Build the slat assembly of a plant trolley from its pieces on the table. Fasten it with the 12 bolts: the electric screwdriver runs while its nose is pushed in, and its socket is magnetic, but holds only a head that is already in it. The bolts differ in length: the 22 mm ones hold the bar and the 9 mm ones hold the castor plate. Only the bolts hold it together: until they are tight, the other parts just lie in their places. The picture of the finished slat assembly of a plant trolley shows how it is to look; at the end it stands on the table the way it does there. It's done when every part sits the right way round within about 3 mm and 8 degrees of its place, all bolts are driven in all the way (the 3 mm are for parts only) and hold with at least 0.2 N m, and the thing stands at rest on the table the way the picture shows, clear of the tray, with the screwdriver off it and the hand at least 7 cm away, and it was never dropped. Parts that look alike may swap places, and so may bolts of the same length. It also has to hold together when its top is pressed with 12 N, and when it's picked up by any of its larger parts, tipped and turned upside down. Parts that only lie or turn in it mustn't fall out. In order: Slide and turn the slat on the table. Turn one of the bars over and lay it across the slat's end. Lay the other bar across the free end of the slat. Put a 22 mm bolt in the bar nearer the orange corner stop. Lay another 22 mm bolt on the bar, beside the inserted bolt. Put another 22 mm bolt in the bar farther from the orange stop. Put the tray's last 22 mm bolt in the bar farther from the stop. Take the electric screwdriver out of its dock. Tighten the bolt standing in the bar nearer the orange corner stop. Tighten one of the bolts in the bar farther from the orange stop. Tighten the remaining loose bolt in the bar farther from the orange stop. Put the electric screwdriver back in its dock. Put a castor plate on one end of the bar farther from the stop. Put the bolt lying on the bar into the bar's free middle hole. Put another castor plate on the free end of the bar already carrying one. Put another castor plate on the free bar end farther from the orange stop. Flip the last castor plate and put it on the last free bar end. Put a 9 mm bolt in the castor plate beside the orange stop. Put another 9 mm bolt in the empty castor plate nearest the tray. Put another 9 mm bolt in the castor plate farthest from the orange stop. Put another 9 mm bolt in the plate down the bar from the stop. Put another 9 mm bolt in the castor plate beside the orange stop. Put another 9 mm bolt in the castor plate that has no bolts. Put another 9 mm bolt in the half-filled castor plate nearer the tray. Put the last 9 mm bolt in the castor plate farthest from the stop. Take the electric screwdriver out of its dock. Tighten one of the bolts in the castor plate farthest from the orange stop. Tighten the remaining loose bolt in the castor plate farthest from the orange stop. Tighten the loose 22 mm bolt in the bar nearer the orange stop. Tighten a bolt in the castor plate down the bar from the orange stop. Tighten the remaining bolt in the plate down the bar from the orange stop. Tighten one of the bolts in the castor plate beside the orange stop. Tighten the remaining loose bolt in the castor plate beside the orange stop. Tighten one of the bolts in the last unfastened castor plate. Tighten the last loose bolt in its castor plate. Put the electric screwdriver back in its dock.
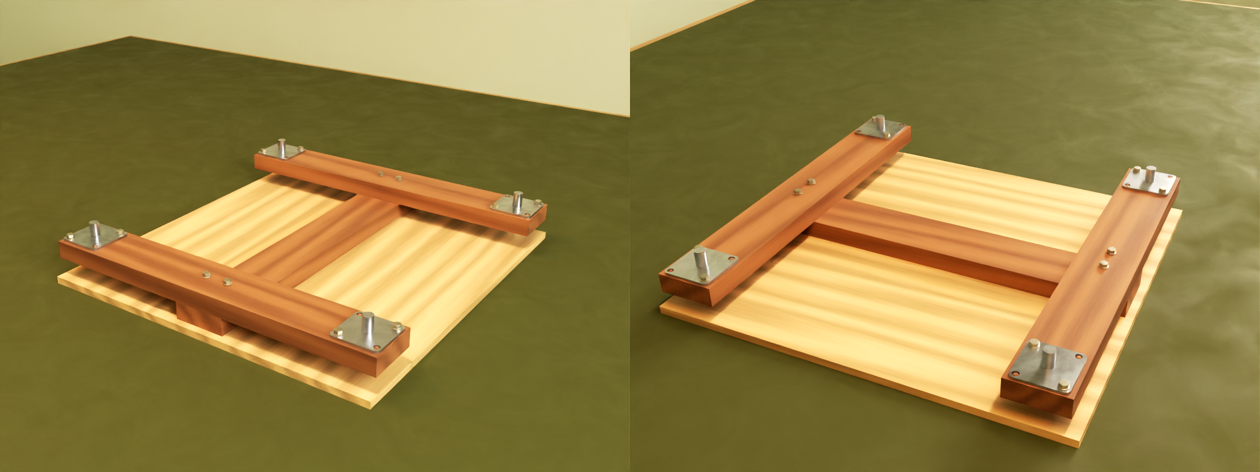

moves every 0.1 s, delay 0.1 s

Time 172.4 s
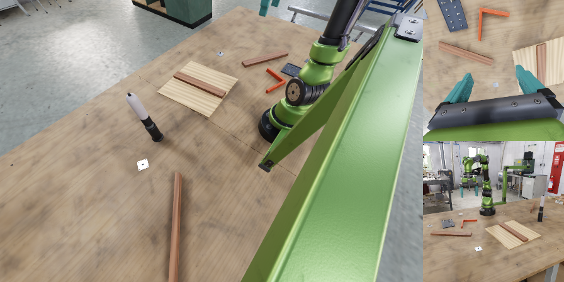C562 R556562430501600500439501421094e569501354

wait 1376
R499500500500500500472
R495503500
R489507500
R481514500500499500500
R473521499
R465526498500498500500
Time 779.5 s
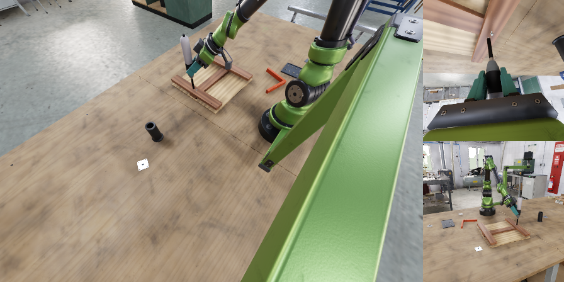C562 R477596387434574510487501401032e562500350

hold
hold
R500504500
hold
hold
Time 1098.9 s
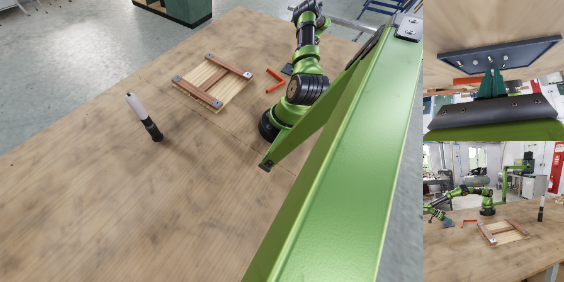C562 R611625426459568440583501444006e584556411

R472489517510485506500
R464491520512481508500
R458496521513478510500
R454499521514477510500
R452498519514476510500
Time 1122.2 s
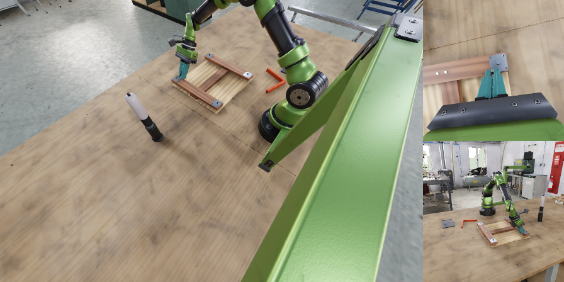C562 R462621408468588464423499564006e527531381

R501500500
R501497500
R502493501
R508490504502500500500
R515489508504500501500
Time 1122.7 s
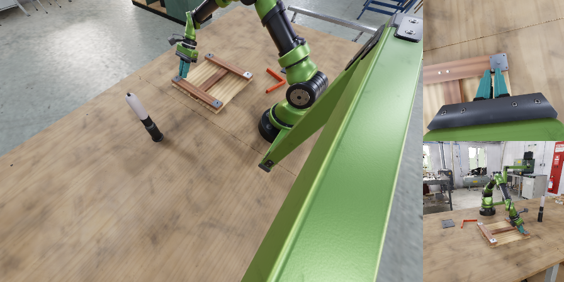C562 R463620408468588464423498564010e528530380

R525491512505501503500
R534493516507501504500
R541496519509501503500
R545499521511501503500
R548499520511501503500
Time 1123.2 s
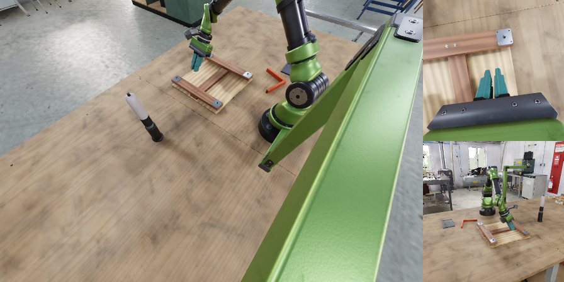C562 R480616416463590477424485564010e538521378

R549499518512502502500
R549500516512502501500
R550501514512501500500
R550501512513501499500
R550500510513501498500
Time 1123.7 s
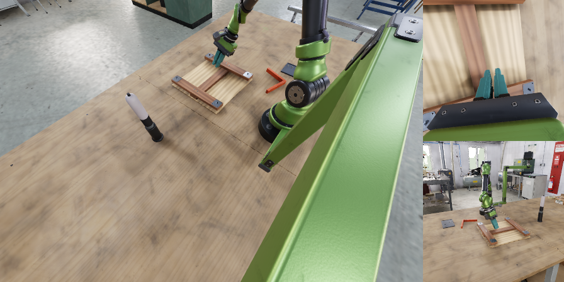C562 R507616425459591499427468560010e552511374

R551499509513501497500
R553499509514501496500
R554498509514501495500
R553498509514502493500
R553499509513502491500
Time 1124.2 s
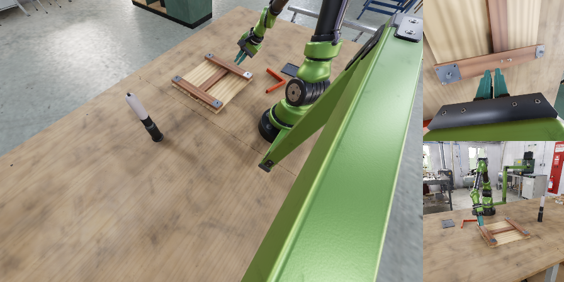C562 R536615430466591524426458552010e564505366

R554500510513502490500
R555500510512502489500
R553500508511502488500
R545500506509502489500e510499496
R537500505507502491500
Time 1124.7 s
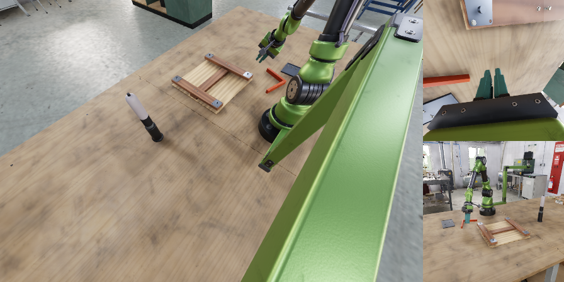C562 R565614435484588545419462546010e573503362

R532500505506501491500
R532500505505501491500
R532500504504501491500e497501502
R532500503504501491500
R534499503505502490500
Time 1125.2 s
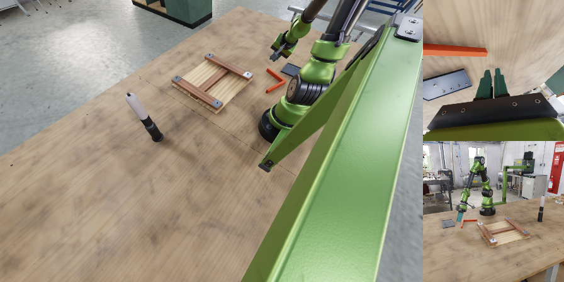C562 R583614437500585553415472545010e576503362

R543499503505503488500
R551498504504502485500
R554499503503503484500
R550501501502503485500e485512523
R541502499501503487500
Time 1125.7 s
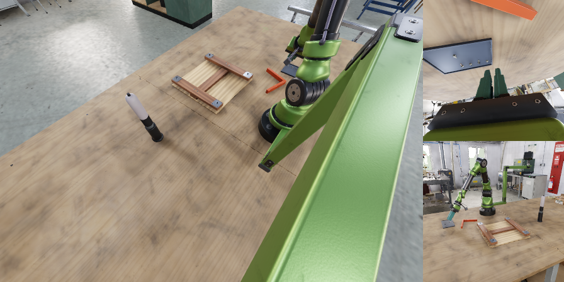C562 R608614439522578558413490547010e567506369

R531503497500502491500
R519503498500501494500
R510503499
R503502500
R501501500
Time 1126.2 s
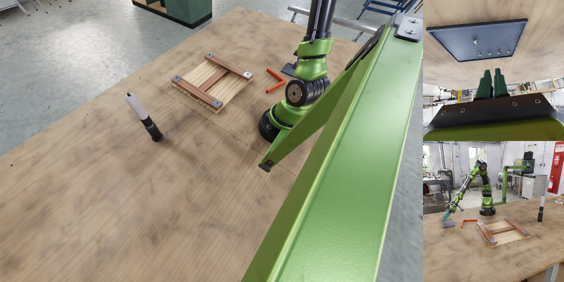C562 R620616438533575558413500550010e563511378

hold
hold
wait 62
R500504500501500499500
R500509501
R501515501501501499500
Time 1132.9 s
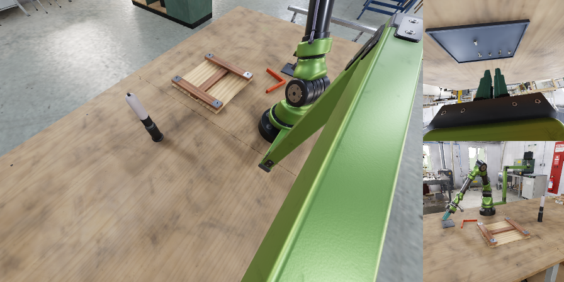C562 R620617438534574558413500550010e562512379

R502520501502501499500e491520523
R502519500502501499500
R502515499
R500510499501500500500
R500506500
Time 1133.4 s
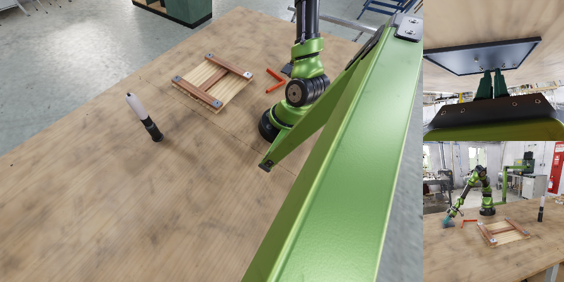C562 R621626438535572559414500551010e558521389

R500503500
R500502500
R500502500500500500490
hold
hold
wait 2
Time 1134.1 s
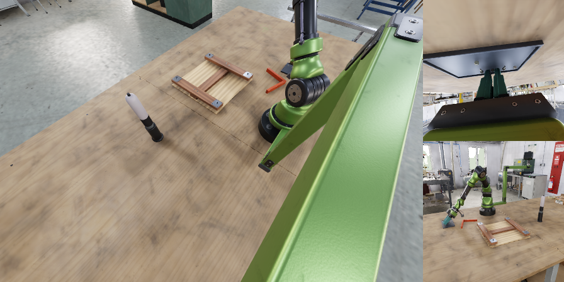C562 R621627438535572560414500551006e557523391

hold
hold
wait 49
R499500501
R499496501
R496491503500503503500
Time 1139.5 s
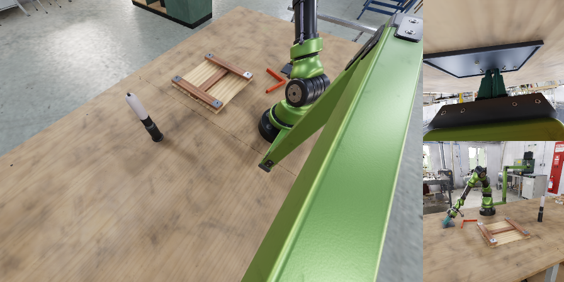C562 R621627438535572560414500551006e557523391

R491488506502507507500
R484489512504512512500
R477491518505517517500e502487485
R471493521505522521500e498491488
R466496522506526524500e499493491
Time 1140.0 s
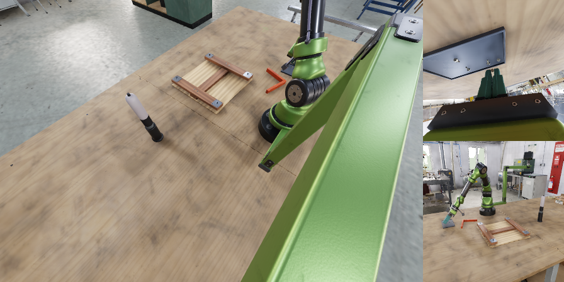C562 R614622443533575557426483565006e558516383

R463497521506529524500
R461498520506530523500
R460498519505530522500e503498498
R459499518505530521500e504499501
R458498516505532520500e503501502
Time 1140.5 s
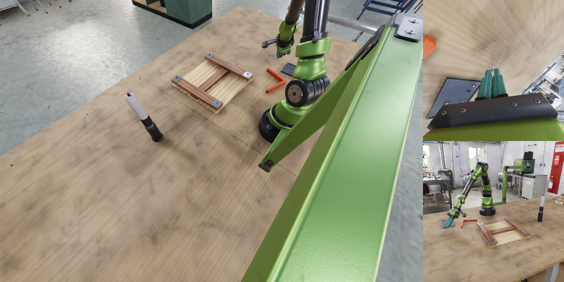C562 R594620454528583549482454587006e559513380

R457497515505533518500e500503504
R455497513505533517500e498504505
R455496511506533516500e496506507
R454496510506534515500e494507507
R453496508506534514500e493509509
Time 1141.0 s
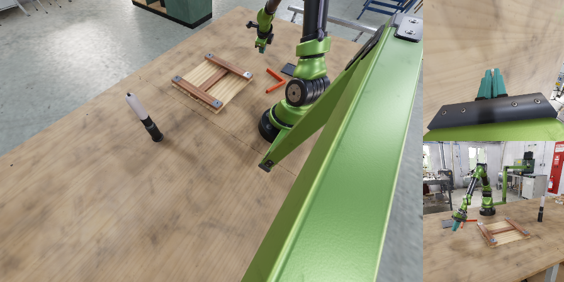C562 R570618462527587541549451572006e558515382

R452497505506534513500e491510509
R452498503507534512500e488512510
R452498501508534511500e485513509
R452497499509535510500e484514509
R451497497509535509500e482516509
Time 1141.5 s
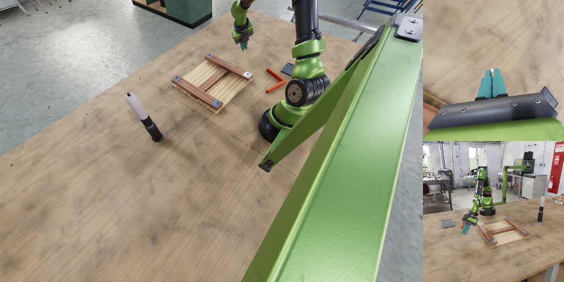C562 R544617465530589534590462519006e552521387

R451497496510534509500e480518509
R450497494511534508500e478520508
R449497492512534507500e476523507
R449496490513534507500e474525505
R450495488514533506500e473527503
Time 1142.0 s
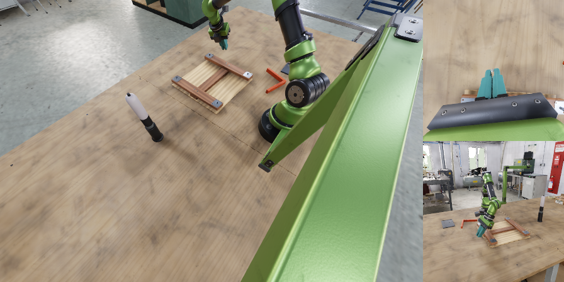C562 R516615462537588530586479453006e541532392

R454498487514531505500e473529502
R461502487514527505500e474529500
R470506488511521504500
R478509491508515503500e483521498
R487510494505509502500
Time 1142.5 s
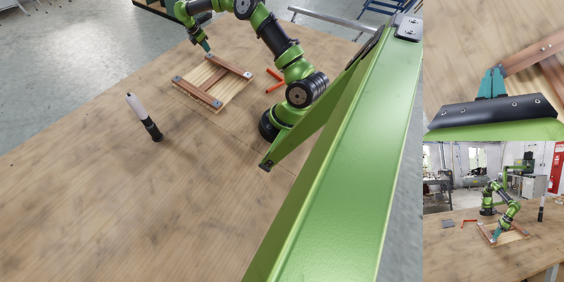C562 R493614455544585529551503414006e527546392

R495509497502504501500
R499506499
hold
hold
R501500501
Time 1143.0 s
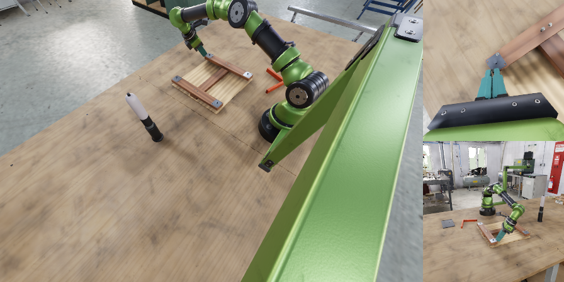C562 R490618454545584529543508410006e524550392

hold
R500500500500501500500
hold
R500500500
hold
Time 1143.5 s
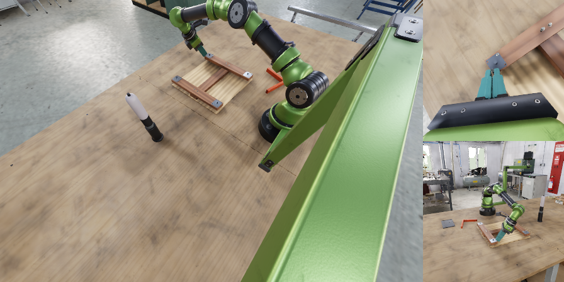C562 R490618454545584529542508410006e524551392

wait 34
R499502499
R499505499
R499506499
R500505500
R500503500
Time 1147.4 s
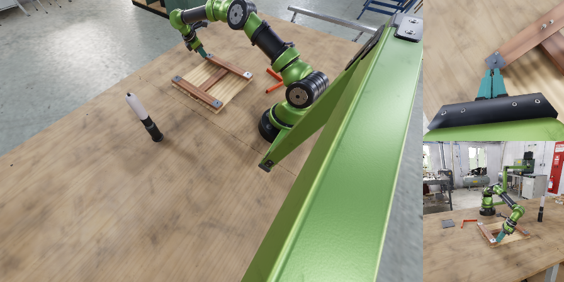C562 R490620453545584529542508410006e524551392

R500502499
hold
R501500499
R501500500
R500500501
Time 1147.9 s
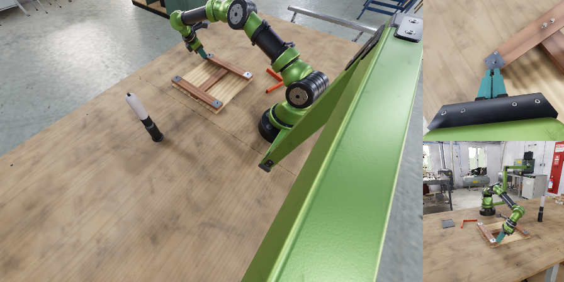C562 R490621453545584529543508410006e524551392

R499501501
R499501499
hold
R500501500
hold
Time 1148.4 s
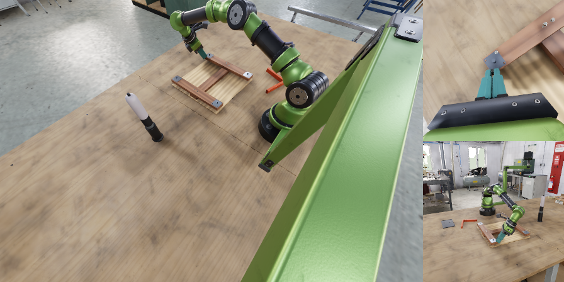C562 R490621453545584529543508410006e524552392

hold
hold
hold
hold
hold
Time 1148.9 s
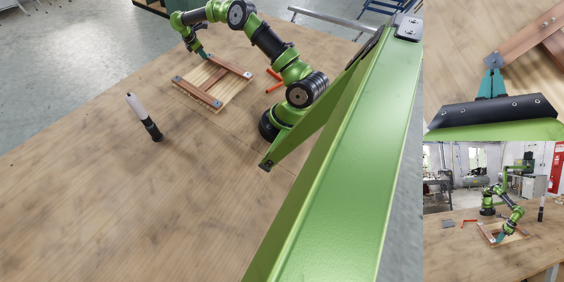C562 R490622453545584529542508410006e524552392

hold
hold
hold
hold
hold
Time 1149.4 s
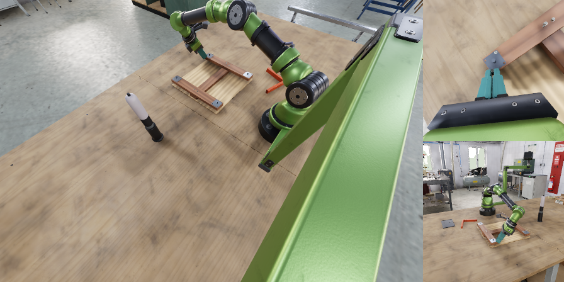C562 R490622453545584529542508410006e524552392

hold
hold
hold
hold
hold
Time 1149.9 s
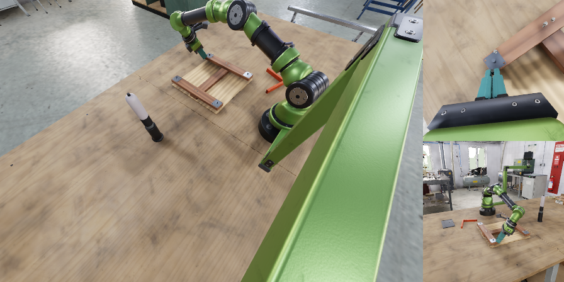C562 R490622453545584529542508410006e524552392

hold
hold
hold
hold
hold
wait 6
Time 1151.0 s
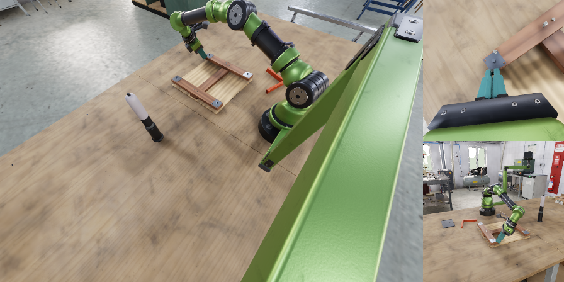C562 R490622453545584529542508410006e524552392

hold
hold
hold
hold
hold
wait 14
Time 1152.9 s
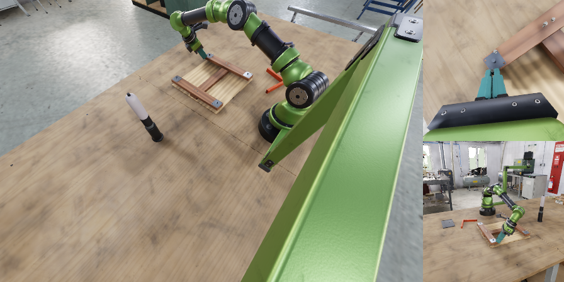C562 R490622453545584529542508410006e524552392

hold
hold
hold
hold
hold
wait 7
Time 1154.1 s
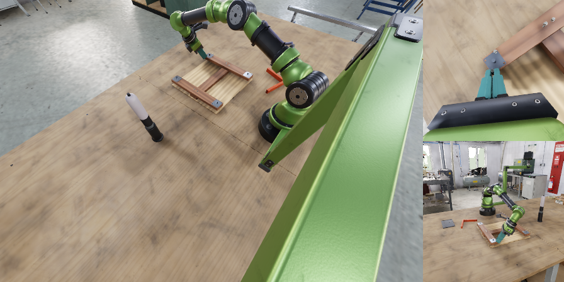C562 R490622453545584529542508410006e524552392

hold
hold
hold
hold
hold
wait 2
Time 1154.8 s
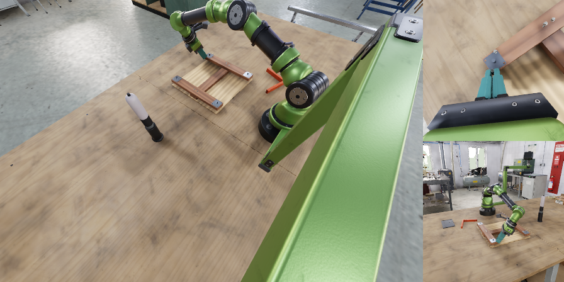C562 R490622453545584529542508410006e524552392

hold
hold
hold
hold
hold
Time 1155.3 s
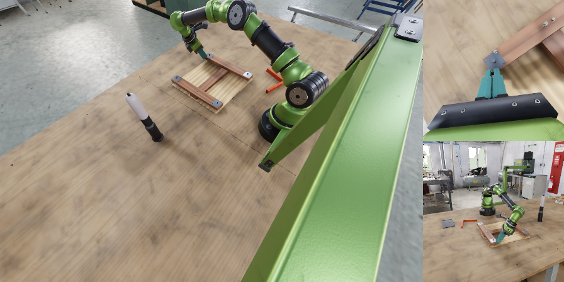C562 R490622453545584529542508410006e524552392

hold
hold
hold
hold
hold
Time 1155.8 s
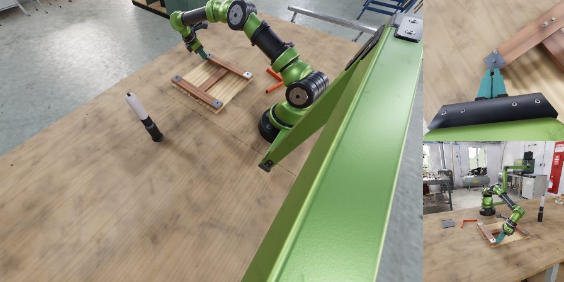C562 R490622453545584529542508410006e524552392

hold
hold
hold
hold
hold
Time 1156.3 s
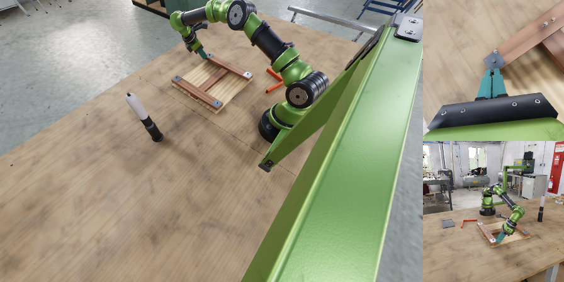C562 R490622453545584529542508410006e524552392

hold
hold
hold
hold
hold
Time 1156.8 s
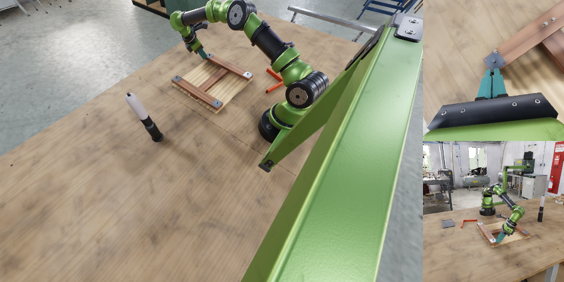C562 R490622453545584529542508410006e524552392

hold
hold
hold
hold
hold
